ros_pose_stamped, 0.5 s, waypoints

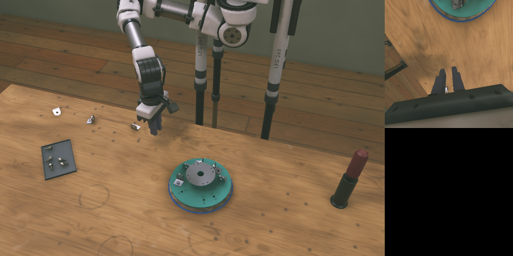R 612 -154 84, 0 1 -100, 99 -15 0, 16. Base. Camera 1332 214 869, -68 -23 -70, -31 95 -1
pose: {position: {x: 0.6117, y: -0.1537, z: 0.0841}, orientation: {x: -0.759, y: -0.651, z: -0.003, w: 0.002}}
gripper: {position: 0.0159}
base: {forward: 0.0000, left: 0.0000, turn_left: 0.000}

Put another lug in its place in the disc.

pose: {position: {x: 0.5690, y: -0.2571, z: 0.0675}, orientation: {x: -0.766, y: -0.643, z: 0.002, w: 0.000}}
